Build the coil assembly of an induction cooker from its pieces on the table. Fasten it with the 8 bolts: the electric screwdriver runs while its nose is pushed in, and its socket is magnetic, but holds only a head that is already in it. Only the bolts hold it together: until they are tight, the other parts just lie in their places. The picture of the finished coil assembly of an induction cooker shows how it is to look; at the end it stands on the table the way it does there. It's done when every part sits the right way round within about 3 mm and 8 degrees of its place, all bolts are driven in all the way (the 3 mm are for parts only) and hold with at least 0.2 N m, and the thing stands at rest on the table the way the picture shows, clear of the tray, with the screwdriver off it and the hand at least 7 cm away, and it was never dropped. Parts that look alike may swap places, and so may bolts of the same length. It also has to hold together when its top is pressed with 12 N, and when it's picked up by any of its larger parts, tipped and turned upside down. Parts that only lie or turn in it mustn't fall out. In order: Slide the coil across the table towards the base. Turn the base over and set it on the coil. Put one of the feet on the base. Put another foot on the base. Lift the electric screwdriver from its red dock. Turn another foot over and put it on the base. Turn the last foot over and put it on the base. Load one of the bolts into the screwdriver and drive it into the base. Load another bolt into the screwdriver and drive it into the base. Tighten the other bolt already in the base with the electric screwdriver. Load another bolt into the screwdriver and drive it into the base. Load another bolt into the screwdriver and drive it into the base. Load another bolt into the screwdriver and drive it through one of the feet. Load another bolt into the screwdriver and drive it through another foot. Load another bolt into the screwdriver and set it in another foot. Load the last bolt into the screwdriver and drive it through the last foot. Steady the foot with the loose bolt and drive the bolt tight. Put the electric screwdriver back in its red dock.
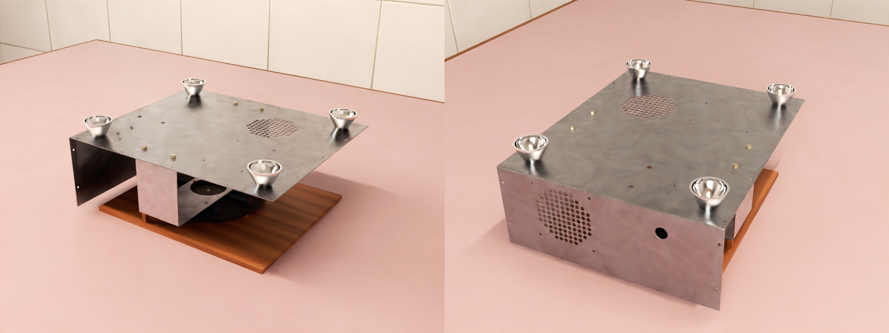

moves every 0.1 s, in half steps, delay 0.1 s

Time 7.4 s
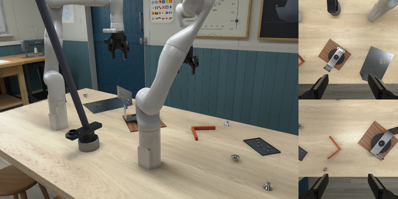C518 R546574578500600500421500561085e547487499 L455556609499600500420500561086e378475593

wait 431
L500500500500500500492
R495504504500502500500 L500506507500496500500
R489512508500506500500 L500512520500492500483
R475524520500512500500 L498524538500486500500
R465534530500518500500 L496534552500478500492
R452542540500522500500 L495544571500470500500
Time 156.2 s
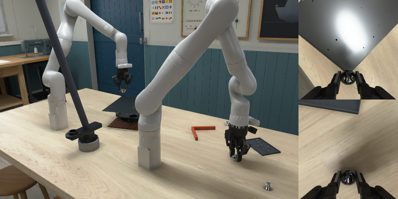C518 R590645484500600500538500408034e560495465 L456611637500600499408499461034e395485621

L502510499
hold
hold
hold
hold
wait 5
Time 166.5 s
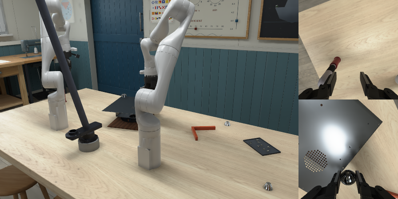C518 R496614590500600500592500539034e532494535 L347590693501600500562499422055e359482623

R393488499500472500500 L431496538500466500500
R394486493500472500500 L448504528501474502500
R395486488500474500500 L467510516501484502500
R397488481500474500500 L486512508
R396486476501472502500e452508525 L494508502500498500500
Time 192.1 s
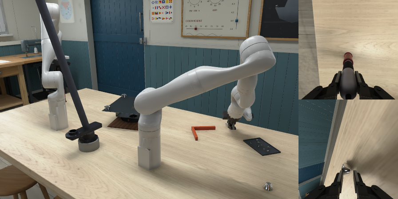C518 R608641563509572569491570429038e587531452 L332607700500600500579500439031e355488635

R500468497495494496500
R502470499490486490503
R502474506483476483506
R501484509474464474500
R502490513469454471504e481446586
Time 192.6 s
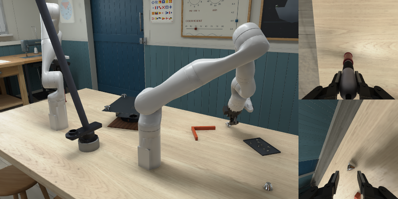C518 R608634564507579561513560421043e581518461 L332607700500600500579500439031e355488635

R499500513464448471500
R502500513463444470504
R502500516464442474500
R502500516464440477500
R501502514464438481500e504506574
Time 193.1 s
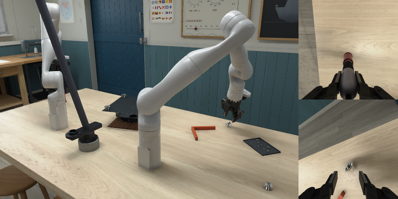C518 R608634568503593536565525428050e579511484 L332607700500600500579500439031e355488635

R502500516467438485500
R502502513466438487500
R500502517467438492500
R501502514470444497500
R500504510476456498500
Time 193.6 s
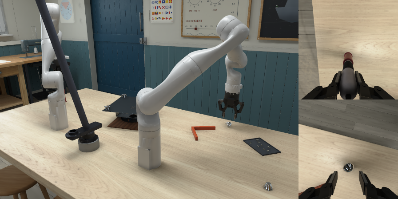C518 R609634572500600506597502475050e581517501 L332607700500600500579500439031e355488635

R500502507484468499500
R499502506490482500500
R500502500494492499500
R498500501
hold
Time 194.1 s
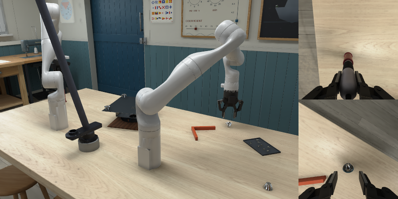C518 R609634572500600500599500487050e581519507 L332607700500600500579500439031e355488635

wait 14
R500506500500502500503e508510497
R500516500500502500503
R500530497500502500497
R502538499500504500500
R500540500
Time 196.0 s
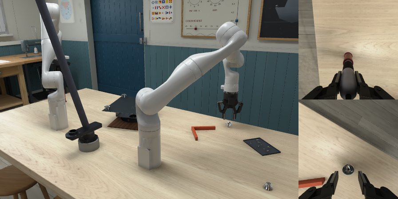C518 R609638572500600500599500486047e583523508 L332607700500600500579500439031e355488635

R500532500500502500500
R500522500
R500512500
R499508498500500500503
R502504499500500500503
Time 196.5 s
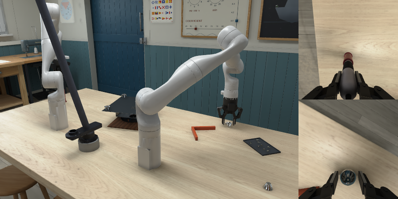C518 R609645572500600500599500484047e585525509 L332607700500600500579500439031e355488635

R500500500500500500497
hold
R500498500500500500460
R500500500500500500460
R500500500500500500465
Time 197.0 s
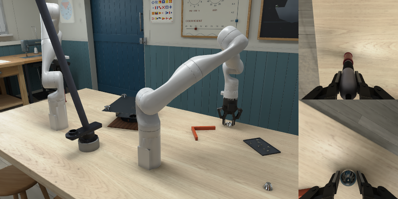C518 R609645572500600500599500484035e585525509 L332607700500600500579500439031e355488635

hold
R500500500
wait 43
R500498500
R500490500
R497480502500498500500
R489468505501490502500
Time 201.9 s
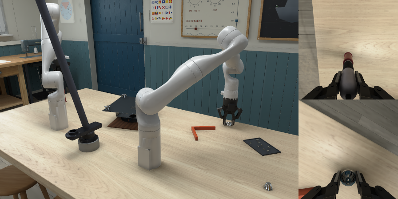C518 R609644572500600500599500484034e584524509 L332607700500600500579500439031e355488635

R474464512501478502500
R456462522501466502500
R436466534501454504500
R423468541503442508500
R416472541503438510500e500506510
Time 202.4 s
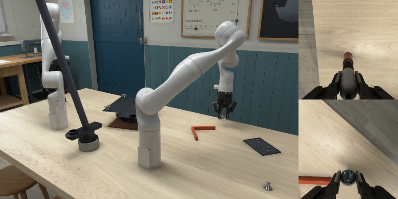C518 R598634578498600501599502514034e581520509 L332607700500600500579500439031e355488635

R411478537504438512500
R408480540506440515500
R407478543509444516500
R407476545510450517500
R407474545511452522500e514532522
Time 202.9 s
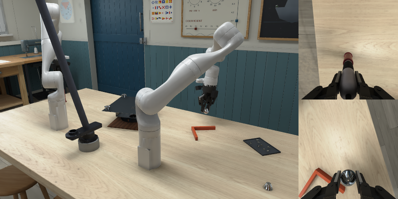C518 R574628589485599503576510565034e582523514 L332607700500600500579500439031e355488635

R410474546512456523500
R412474546513460525500
R406474548516464528500
R405476547517468530500e517554527
R409474544518472531500
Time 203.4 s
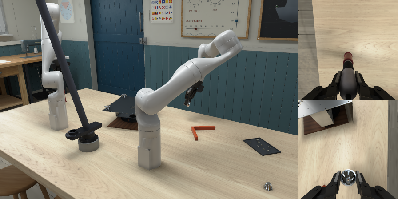C518 R549621602462592505543513589034e585534521 L332607700500600500579500439031e355488635

R407474543517474534500
R409472544519478536500
R407474545518482539500
R409472544518486541500
R410472543517490544500e510590530
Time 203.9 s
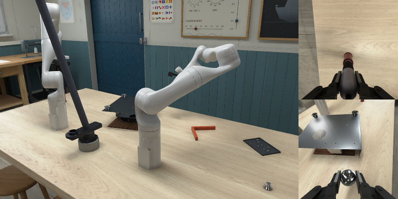C518 R524614614434574508519507598034e588551530 L332607700500600500579500439031e355488635

R416476541515494541500
R430486536511496536500
R446496527508498529500
R466508517505500521500
R481512509504500512500
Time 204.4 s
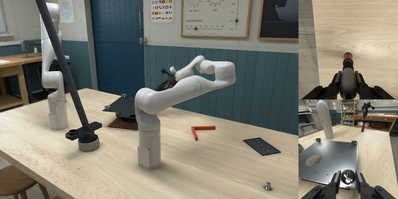C518 R505610623413548511513501599034e588569536 L332607700500600500579500439031e355488635

R494514502
R500508500
R502506499
hold
hold
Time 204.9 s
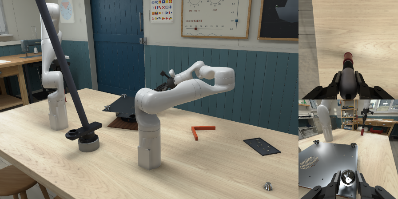C518 R504612623412545511513500599034e588572536 L332607700500600500579500439031e355488635

hold
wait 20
R499504498
R498510497
R498518497503500500500
R498522497
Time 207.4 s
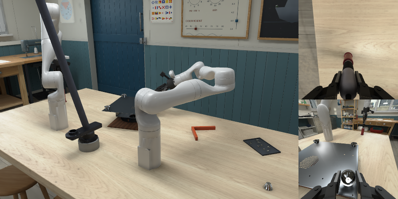C518 R503614623412545512513499599034e589574536 L332607700500600500579500439031e355488635

R498520497501500502500e502524496
R498516497
R500510500
R500504500
hold
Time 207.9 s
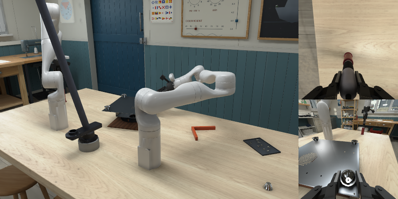C518 R503618623411544512513499599034e589577535 L332607700500600500579500439031e355488635

R500502500
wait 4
R500500503
R501500504
hold
hold
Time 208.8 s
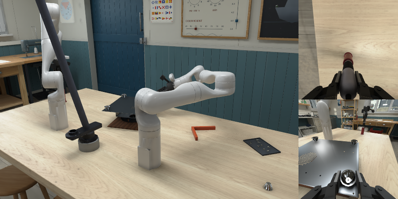C518 R503618623411544512513499599034e589577536 L332607700500600500579500439031e355488635

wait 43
R500502500500500500514
hold
hold
hold
hold
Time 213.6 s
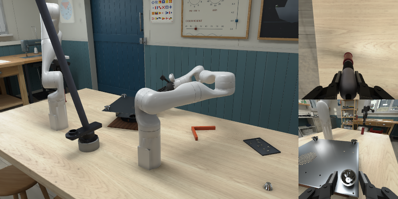C518 R503618623411544512513499599048e589578536 L332607700500600500579500439031e355488635

hold
R500498500
R500494500
R500486500
R500476500
R502470496499502498503
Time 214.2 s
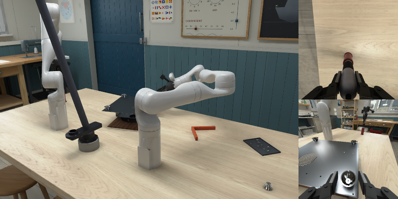C518 R503615623411545512513499599048e589576536 L332607700500600500579500439031e355488635

R510470483490506497503
R520478466482512496497
R530490446471520494500
R537502429461526491493
R547510414455532489500
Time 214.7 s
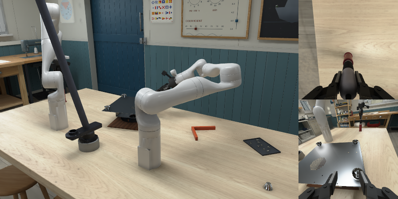C518 R509611612416552514527518594045e593562524 L332607700500600500580500439031e355488635

R552514408452534488500e516418409
R553516407452538488500
R552516408452540488497
R552514405455540489500
R551514404456542490500
